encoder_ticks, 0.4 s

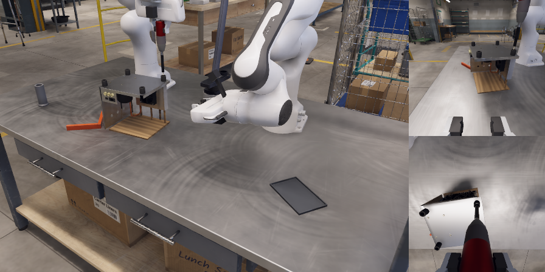R joints 100 -31 -40 134 -21 72 71, 313 -19 1141, 0 -1 -100, 0 100 -1, 34. L joints -75 18 61 146 65 75 30, 459 261 972, 0 -99 -16, -100 0 0, 30. Camera 1266 853 1408, -71 -51 -48, -58 81 0
3190,1691,1588,3577,1814,2869,2859,34,1198,2252,2741,3707,2788,2900,2385,30

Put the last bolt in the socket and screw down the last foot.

3200,1692,1571,3597,1803,2845,2864,0,1198,2252,2741,3707,2789,2900,2384,30
